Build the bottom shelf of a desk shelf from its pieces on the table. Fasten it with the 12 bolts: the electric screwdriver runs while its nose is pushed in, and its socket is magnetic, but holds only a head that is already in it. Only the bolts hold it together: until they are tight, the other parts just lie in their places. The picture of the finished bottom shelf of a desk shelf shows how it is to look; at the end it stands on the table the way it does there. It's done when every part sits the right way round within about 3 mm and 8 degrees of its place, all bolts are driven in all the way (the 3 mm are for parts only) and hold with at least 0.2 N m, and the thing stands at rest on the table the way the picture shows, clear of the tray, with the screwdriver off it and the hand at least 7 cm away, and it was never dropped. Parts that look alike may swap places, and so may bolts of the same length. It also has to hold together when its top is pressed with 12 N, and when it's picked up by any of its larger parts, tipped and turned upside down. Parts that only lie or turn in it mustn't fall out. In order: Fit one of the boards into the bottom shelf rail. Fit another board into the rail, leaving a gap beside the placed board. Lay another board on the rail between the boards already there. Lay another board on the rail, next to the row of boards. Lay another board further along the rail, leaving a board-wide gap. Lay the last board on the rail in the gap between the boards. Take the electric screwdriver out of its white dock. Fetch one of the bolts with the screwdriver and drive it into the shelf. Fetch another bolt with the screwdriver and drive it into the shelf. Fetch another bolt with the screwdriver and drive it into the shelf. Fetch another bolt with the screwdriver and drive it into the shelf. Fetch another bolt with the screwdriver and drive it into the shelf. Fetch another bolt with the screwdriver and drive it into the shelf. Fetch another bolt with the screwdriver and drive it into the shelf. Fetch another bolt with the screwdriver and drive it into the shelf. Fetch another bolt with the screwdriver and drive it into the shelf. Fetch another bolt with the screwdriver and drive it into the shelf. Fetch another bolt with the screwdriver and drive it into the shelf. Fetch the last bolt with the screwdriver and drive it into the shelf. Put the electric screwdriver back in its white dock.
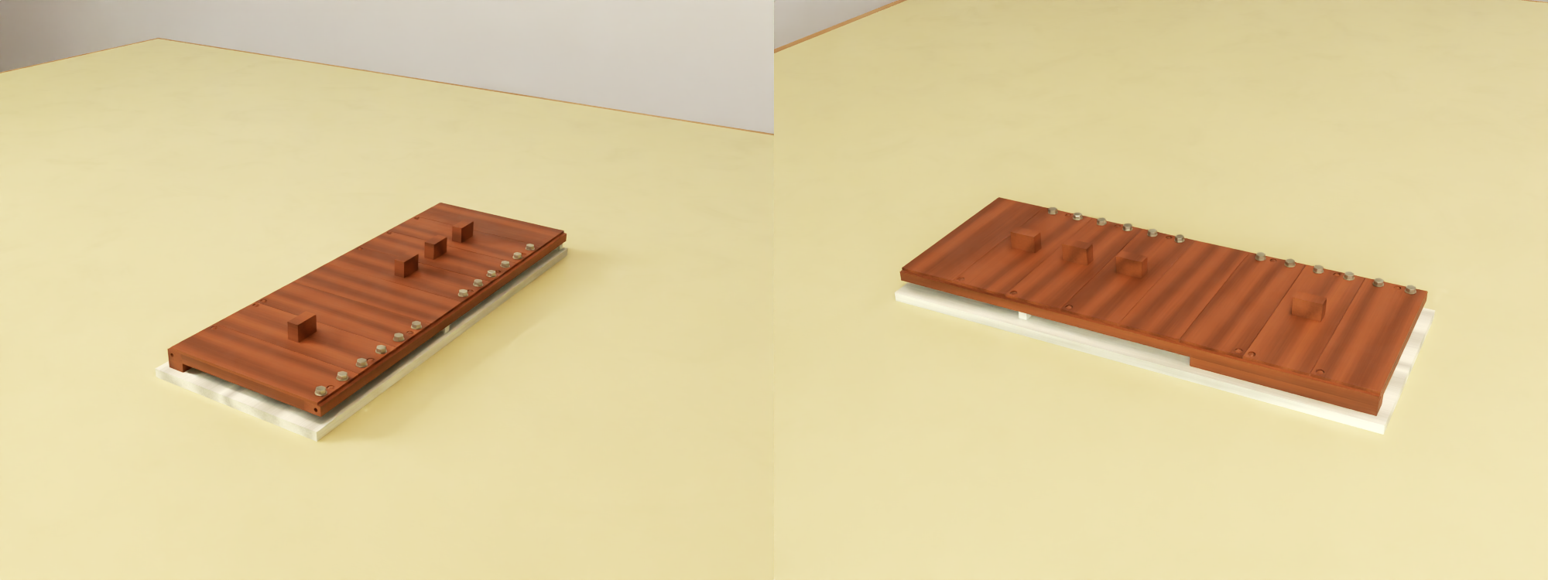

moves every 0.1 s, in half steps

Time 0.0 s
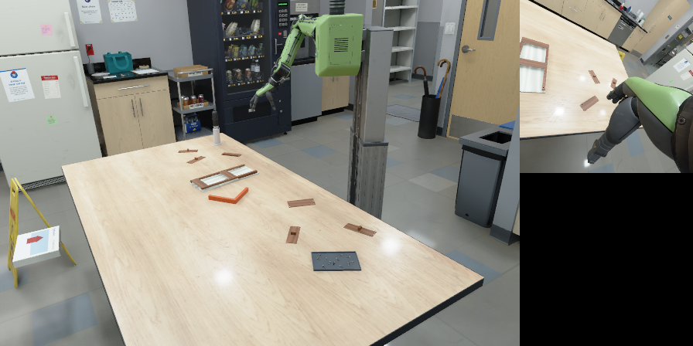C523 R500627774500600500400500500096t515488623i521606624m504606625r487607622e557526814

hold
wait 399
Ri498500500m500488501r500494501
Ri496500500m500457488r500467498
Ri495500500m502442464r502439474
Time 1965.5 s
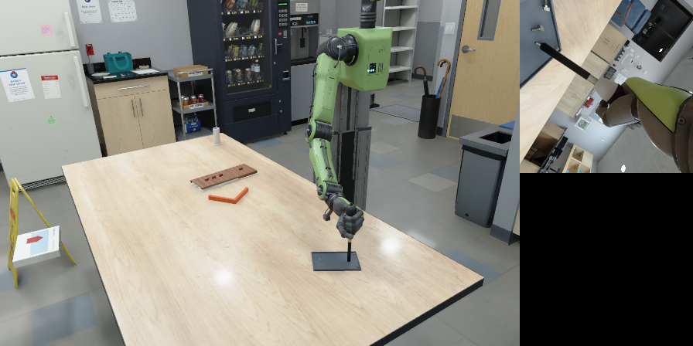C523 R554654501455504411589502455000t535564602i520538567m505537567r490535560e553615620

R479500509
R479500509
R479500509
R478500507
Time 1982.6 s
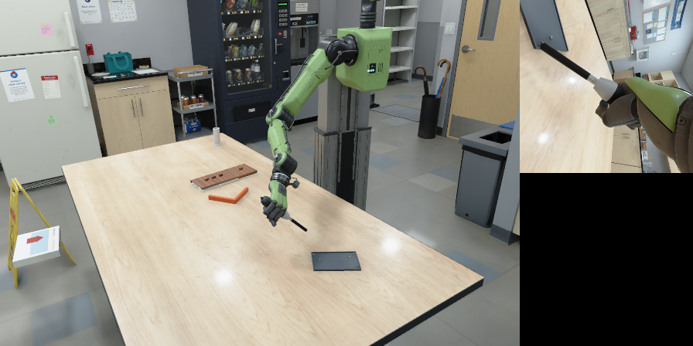C523 R497661531439574473531491405000t535564602i520538567m505537567r490535560e515603636

R475512542507534487500
R476510541509534488500
R476510544507534489500
R476510544505534491500
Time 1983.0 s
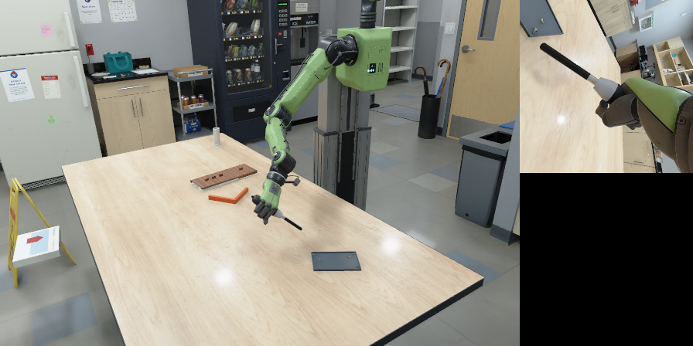C523 R491664540441580492506494400000t535564602i520538567m505537567r490535560e513602638

R477508546505536491500
R477508546505536494500
R477506546504536495500
R479506544504536495500
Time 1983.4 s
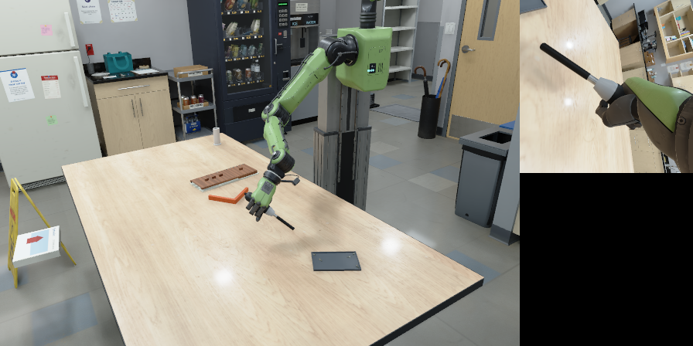C523 R485666552446584511477498403000t535564602i520538567m505537567r490535560e511601640

R478504547502536496500
R480504549500536497500
R480502549500536500500
R480502546500536500500
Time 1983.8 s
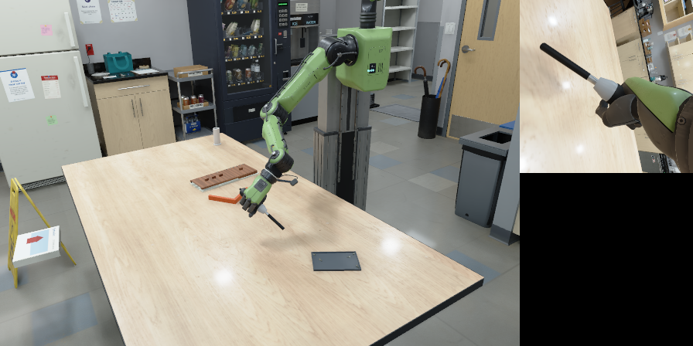C523 R480667563452584525452498412000t535564602i520538567m505537567r490535560e510600642

R478500547498536501500
R480500549498536504500
R482498549498536504500
R482496549496536505500
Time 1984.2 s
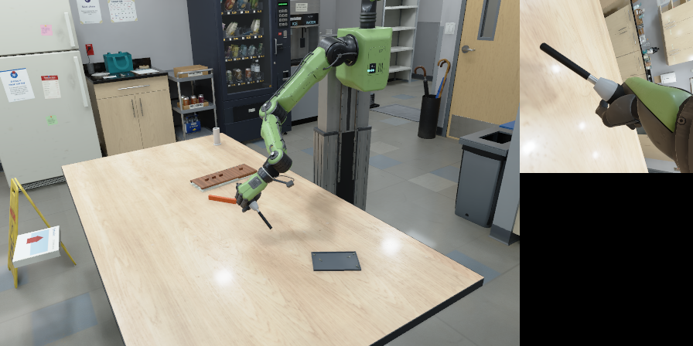C523 R476667574458584536431496428000t535564602i520538567m505537567r490535560e509600643

R482494549496536508500
R482494549496536508500
R484494551496534511500
R485492552496534511500
